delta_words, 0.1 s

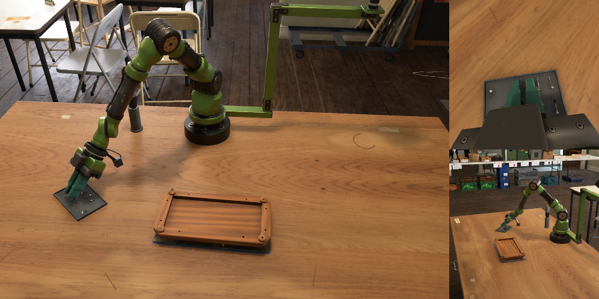R -439 796 813, -49 71 -51, -72 1 70, 11. Camera 830, 1 61 79, 100 -1 0

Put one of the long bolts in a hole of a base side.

R left 2 down 6 near 1 tipaway 0
